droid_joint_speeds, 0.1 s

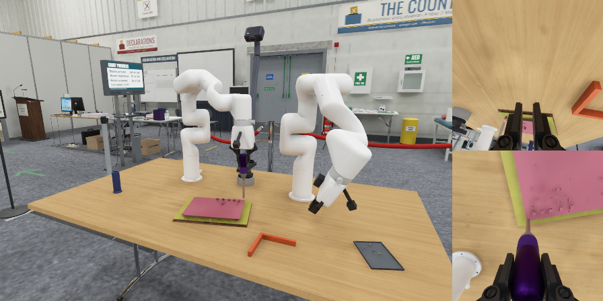R joints 33 3 30 113 -1 64 58, 280 104 233, -1 1 -100, 10 -100 -1, 31. L joints -23 6 -8 130 21 70 50, 397 444 115, -17 -48 -86, 98 -1 -19, 12. Camera 1371 569 547, -87 -44 -23, -45 89 -1

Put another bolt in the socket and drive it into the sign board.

[0.00, 0.00, 0.00, 0.00, 0.00, 0.00, 0.00, 1.00, 0.01, 0.11, -0.16, -0.18, -0.30, -0.06, 1.36, 0.86]
